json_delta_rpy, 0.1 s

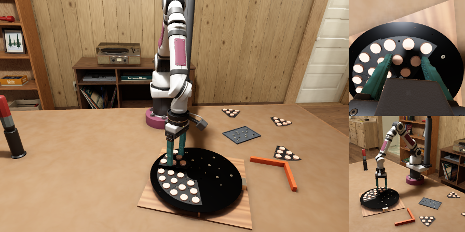R 363 2 57, 0 0 -100, -72 69 0, 56. Camera 951 -117 520, -88 16 -46, 16 99 4

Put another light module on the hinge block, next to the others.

{"arm": {"grip": 0.58}}
